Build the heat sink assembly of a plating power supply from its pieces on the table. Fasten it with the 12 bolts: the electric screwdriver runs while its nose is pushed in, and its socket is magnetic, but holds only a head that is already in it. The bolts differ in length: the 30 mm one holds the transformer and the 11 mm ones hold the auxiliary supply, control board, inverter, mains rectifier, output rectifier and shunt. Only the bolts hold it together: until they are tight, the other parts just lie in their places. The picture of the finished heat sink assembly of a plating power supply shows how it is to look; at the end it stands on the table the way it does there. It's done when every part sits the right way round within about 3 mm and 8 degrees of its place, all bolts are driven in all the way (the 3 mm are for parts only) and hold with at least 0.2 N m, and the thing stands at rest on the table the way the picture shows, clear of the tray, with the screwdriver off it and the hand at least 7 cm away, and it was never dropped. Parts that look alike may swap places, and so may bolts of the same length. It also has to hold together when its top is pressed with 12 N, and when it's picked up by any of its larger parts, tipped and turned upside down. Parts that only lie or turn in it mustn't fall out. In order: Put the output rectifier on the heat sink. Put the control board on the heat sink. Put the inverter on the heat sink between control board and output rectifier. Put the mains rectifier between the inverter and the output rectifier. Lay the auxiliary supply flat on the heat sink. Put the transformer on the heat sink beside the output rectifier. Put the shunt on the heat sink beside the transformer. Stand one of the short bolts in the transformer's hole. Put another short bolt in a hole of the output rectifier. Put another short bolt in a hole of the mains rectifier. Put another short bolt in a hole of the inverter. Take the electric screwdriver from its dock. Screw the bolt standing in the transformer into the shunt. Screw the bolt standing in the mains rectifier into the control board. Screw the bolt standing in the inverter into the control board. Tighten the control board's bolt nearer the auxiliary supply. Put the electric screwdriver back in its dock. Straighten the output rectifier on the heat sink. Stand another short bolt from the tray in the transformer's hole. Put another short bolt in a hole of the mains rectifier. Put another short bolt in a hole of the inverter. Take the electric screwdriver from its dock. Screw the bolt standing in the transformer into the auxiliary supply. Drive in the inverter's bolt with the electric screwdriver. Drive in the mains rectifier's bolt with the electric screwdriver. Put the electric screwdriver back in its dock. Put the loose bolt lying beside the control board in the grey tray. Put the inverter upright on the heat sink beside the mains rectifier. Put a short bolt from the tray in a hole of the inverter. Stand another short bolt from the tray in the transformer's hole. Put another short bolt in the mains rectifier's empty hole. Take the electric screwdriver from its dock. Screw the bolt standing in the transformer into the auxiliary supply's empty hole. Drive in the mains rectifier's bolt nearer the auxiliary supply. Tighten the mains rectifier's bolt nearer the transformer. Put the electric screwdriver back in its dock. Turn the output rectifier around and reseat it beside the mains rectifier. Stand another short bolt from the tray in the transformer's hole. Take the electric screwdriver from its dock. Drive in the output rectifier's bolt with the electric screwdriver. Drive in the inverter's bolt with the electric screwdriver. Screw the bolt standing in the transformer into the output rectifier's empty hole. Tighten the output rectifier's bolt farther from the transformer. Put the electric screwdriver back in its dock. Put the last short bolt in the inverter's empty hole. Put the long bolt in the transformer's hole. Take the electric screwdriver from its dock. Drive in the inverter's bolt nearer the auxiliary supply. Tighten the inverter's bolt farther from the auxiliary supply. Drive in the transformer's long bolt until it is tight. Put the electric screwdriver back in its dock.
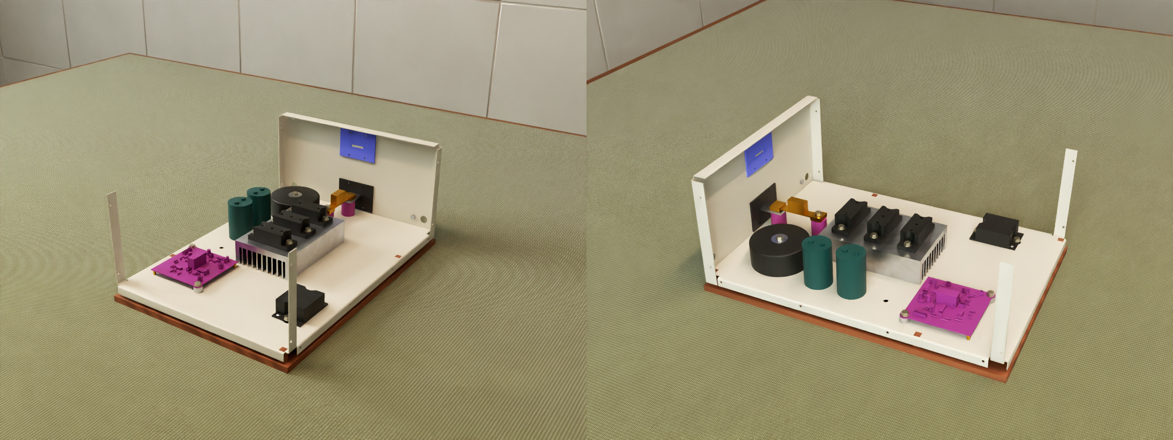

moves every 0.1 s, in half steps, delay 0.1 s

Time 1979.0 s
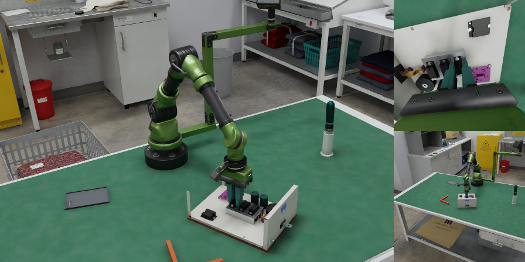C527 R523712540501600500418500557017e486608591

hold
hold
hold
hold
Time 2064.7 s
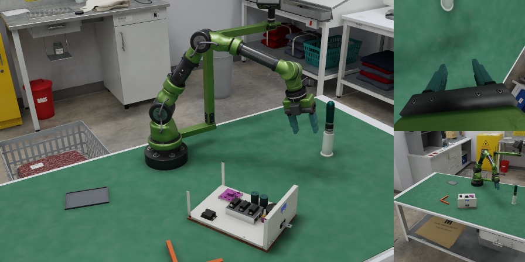C527 R589678596528596497582475449060e502604625

R532478547516534496500
R532478545514534496500e510506501
R534478548514532496500
R534478548514532496500e512508502
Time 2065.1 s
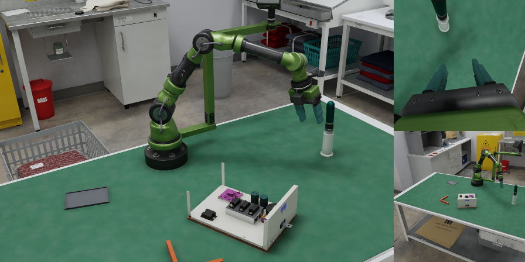C527 R596673606530595500566479427060e504605625

R533476550514532496500
R532476545514534496500e513510500
R532476547514532496500
R531476543514534496500e515512498
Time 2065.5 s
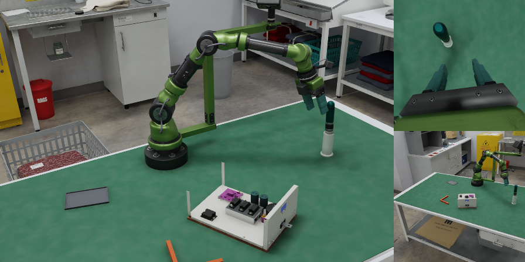C527 R603668617533594502545486412060e507607626

R531476549516532496500
R530478545514532496500e518514503
R527480544511528497500
R520484529509522497500
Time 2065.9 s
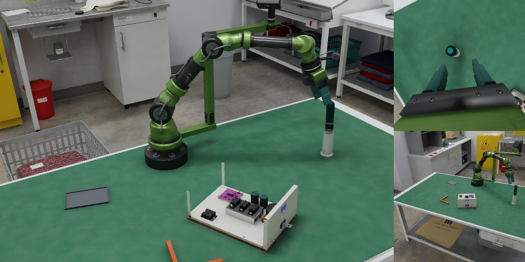C527 R610663627536593504523495403060e511610627

R515490521507514498500
R507494511
hold
hold
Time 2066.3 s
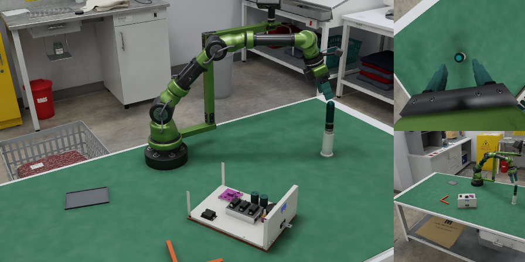C527 R613660631538592504511500401060e513612628

hold
hold
hold
hold
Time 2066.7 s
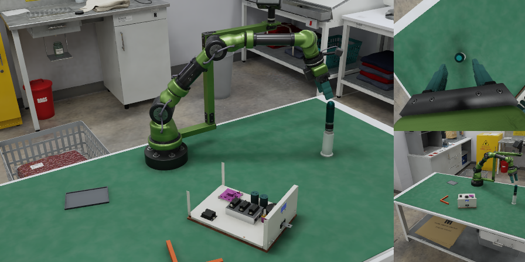C527 R613660631538592504511500401060e513612628

hold
hold
hold
hold
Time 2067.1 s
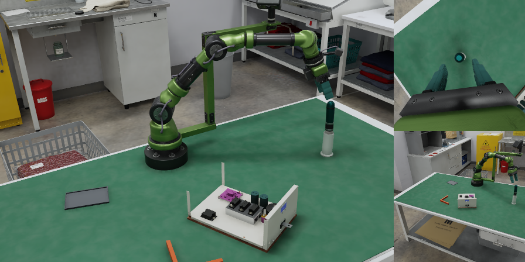C527 R613660631538592504511500401060e513612628

hold
hold
hold
hold
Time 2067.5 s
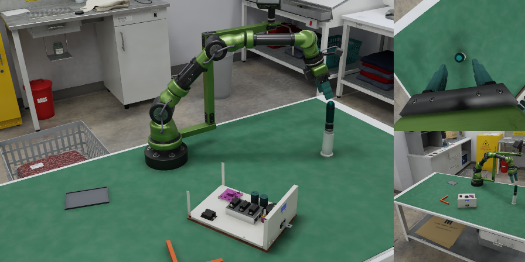C527 R613660631538592504511500401060e513612628

hold
hold
hold
hold
